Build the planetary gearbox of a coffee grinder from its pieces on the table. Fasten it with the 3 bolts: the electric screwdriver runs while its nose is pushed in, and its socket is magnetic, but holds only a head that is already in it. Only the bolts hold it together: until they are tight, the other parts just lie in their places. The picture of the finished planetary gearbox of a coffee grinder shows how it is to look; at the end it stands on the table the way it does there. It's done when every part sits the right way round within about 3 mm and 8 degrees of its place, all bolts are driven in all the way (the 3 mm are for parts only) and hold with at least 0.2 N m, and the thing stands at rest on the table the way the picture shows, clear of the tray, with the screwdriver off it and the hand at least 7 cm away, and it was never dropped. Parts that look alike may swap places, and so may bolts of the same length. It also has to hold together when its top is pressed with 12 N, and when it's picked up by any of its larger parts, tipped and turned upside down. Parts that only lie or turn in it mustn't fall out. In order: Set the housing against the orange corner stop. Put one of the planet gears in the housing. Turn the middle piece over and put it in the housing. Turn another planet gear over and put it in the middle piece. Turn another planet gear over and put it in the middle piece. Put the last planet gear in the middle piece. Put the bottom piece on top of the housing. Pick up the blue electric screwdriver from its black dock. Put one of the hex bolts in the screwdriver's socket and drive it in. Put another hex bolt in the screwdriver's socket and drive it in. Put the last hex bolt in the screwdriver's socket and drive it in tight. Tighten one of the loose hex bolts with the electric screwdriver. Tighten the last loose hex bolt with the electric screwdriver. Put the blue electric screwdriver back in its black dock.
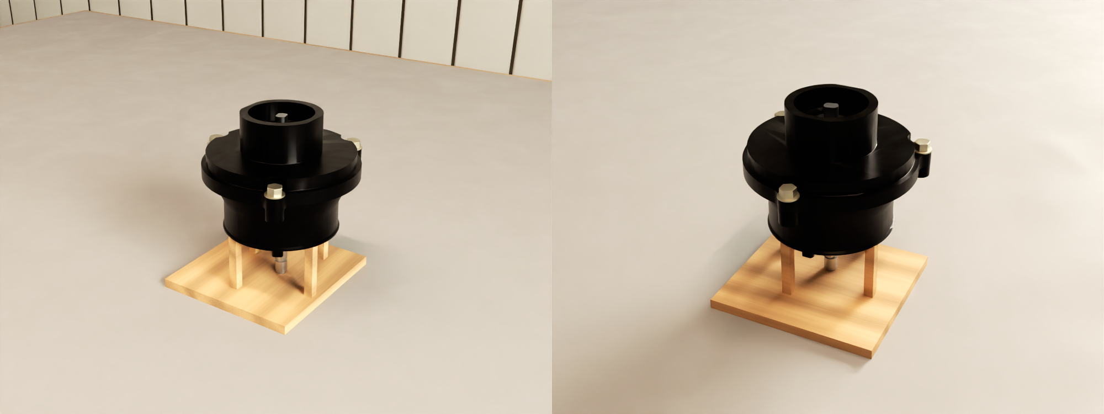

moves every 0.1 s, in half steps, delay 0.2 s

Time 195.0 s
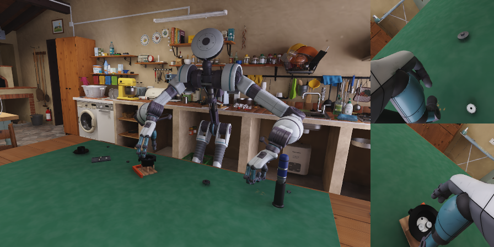C511 R448598534500600500464500407116t521490653i534626654m509627654e415575662 L585619482500600500585500552011t524464633i526419636m508446593e672556585

hold
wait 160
R494496502 L501502507
R485490504500498500500 L502504519
R465476507500494500500 L508506539
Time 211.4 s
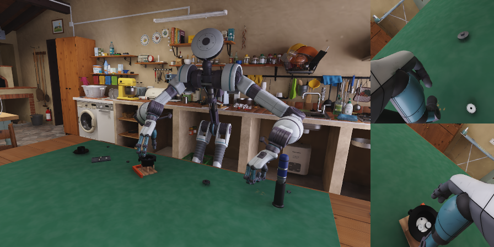C511 R448598534500600500464500407116t521490653i534626654m509627654e415575661 L585619482500600500585500552011t524464633i526419636m508446593e672556585

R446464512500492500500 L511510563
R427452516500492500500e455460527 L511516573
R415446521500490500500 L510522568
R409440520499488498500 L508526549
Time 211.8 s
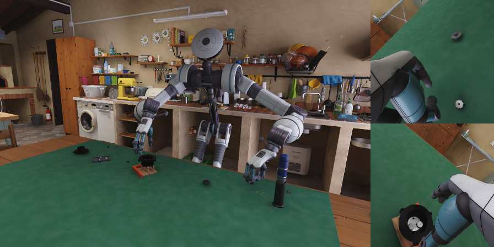C511 R441594535499600500467500406116t521490653i534626654m509627654e411571664 L586620490500600500585500552011t524464633i526419636m508446593e678552590

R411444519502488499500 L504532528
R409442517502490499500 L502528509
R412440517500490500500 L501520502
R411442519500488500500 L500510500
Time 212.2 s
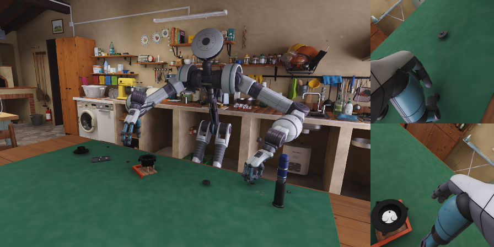C511 R423582540499600500475500403116t521490653i534626654m509627654e401562671 L588625501500600500585500552011t524464633i526419636m508446593e683549596

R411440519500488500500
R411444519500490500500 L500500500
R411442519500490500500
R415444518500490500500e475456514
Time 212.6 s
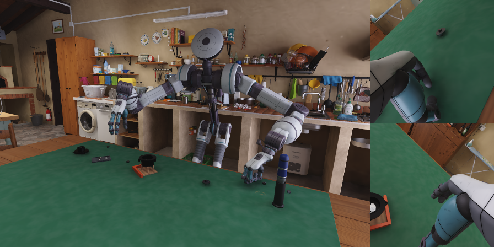C511 R404569544499600500483500401116t521490653i534626654m509627654e394553676 L588628501500600500585500552011t524464633i526419636m508446593e683551596

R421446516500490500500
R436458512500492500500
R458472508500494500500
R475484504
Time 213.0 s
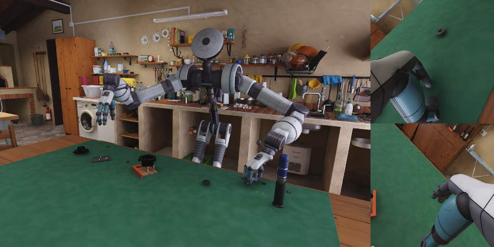C511 R386557548499600500491500400116t521490653i534626654m509627654e389544679 L588628501500600500585500552011t524464633i526419636m508446593e683551597

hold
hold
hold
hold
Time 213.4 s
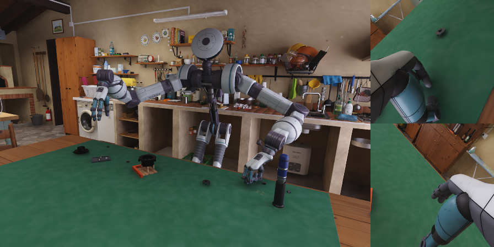C511 R379553549500600500494500400116t521490653i534626654m509627654e388542679 L588628501500600500585500552011t524464633i526419636m508446593e683551596

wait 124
L500498500
L503490498500498500500
L508478494500496500500
L516462488500492500500
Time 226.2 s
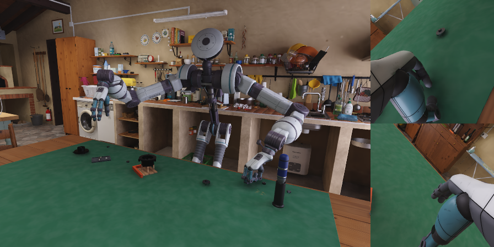C511 R379553549499600500494500400116t521490653i534626654m509627654e388542679 L588628501500600500585500552011t524464633i526419636m508446593e683551596

L524454482500486500500
L535460473500480500500
L545472467500474500500
L551486461500468500500
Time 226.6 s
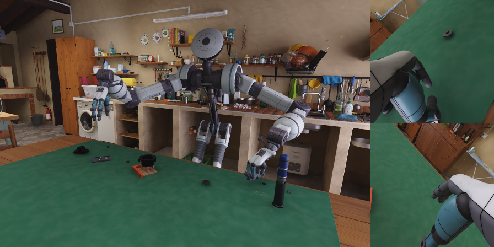C511 R379553549499600500494500400116t521490653i534626654m509627654e388542679 L591621499500600500582500557011t524464633i526419636m508446593e685545596

L555496457500466500500
L558502455500466500500
L560502456499468498500
L557506459499472498500
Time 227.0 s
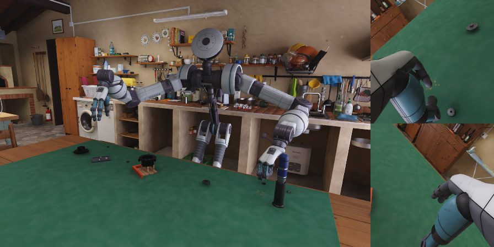C511 R379553549499600500494500400116t521490653i534626654m509627654e388542679 L600617492500600501570500572011t524464633i526419636m508446593e688541597

L547508463499476498500
L535510473499486498500
L521508484499494498500
hold
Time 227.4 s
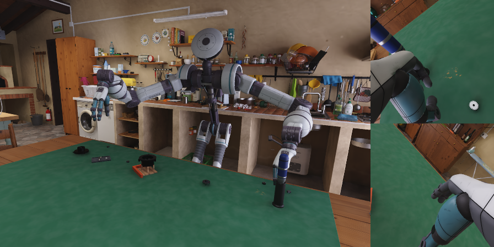C511 R379553549499600500494500400116t521490653i534626654m509627654e388542679 L613618482499600501551500586011t524464633i526419636m508446593e688542597

L502500499
hold
hold
hold
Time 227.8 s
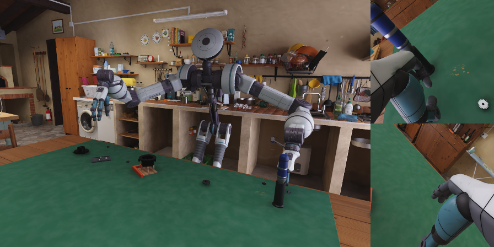C511 R379553549499600500494500400116t521490653i534626654m509627654e388542679 L616619479500600501548500588011t524464633i526419636m508446593e687543597

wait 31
L500502503
L494502512
L487502525
L478504543
L469506557
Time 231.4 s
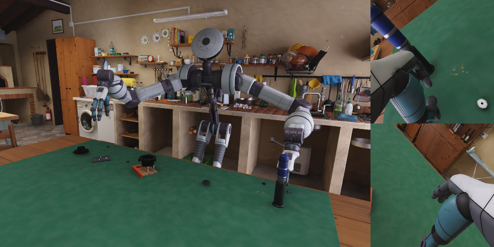C511 R379553549499600500494500400116t521490653i534626654m509627654e388542679 L615619480500600500548500588011t524464633i526419636m508446593e688543598

L460512572
L458516573
L467522559
L478524537
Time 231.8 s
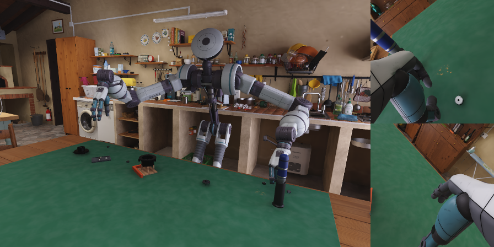C511 R379553549499600500494500400116t521490653i534626654m509627654e388542679 L609621492500600500548500588011t524464633i526419636m508446593e691542603

L489526519
L495524506
L498518501
L500510500
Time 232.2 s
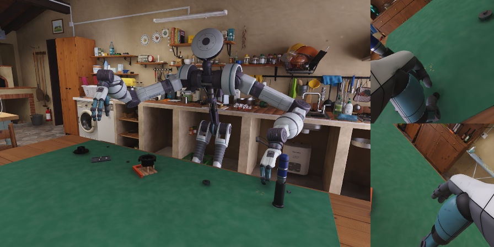C511 R379553549499600500494500400116t521490653i534626654m509627654e388542679 L604625501500600500548500588011t524464633i526419636m508446593e691546608

hold
L500502500
hold
hold
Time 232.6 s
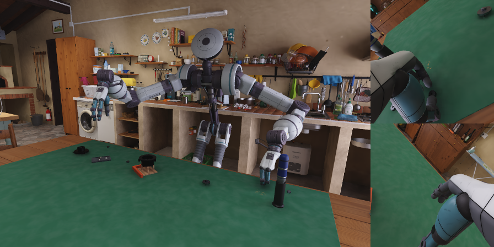C511 R379553549499600500494500400116t521490653i534626654m509627654e388542679 L604628501500600500548500588011t524464633i526419636m508446593e690548608

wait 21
L502502499
L503504500
L501504502
L498504501
hold
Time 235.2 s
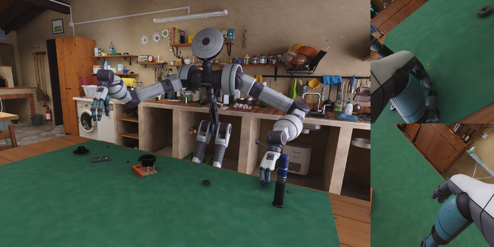C511 R379553549499600500494500400116t521490653i534626654m509627654e388542679 L604629501500600500548500588011t524464633i526419636m508446593e690548608

L500504500
hold
L500504500
hold
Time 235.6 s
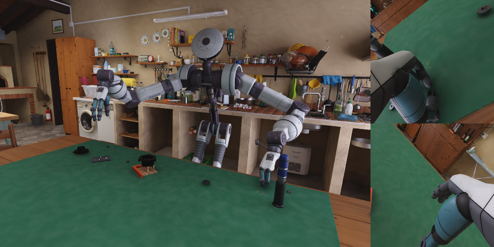C511 R379553549499600500494500400116t521490653i534626654m509627654e388542679 L604629501500600500548500588011t524464633i526419636m508446593e690548608

L500504500
L500500500
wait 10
Lt500496500i500504500
L502498499t501495500i501505500
Li501505500
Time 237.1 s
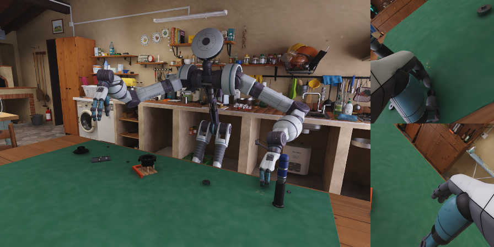C511 R379553549499600500494500400116t521490653i534626654m509627654e388542679 L604630501500600500548500588011t524464633i526419635m508446593e690549608

L500498500t500497500i501505500
Li501505500
Lt500498500i500501500
Lt500501499i500501499
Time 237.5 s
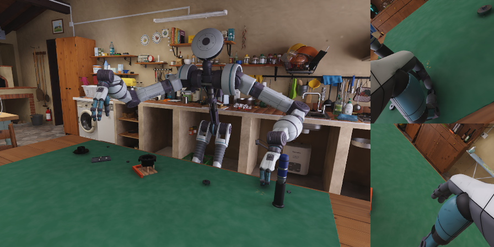C511 R379553549499600500494500400116t521490653i534626654m509627654e388542679 L604629501500600500548500588003t524459633i527425636m508446593e690548608

Lt500499498i500503498m500500497
Lm500501496
Lt501497499i501504499
Lm500500496
